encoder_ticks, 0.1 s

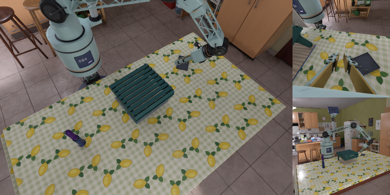R joints -46 71 67 12 83 32, 511 591 95, -59 -32 -74, -21 95 -23, 20. Torso joints 232. Base. Camera 1074 -116 1050, -40 29 -87, 58 82 0
1528,2857,2813,2183,2988,2412,20,232,0,0,2048

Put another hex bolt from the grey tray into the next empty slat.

1518,2927,2693,2202,3096,2293,20,232,0,0,2048
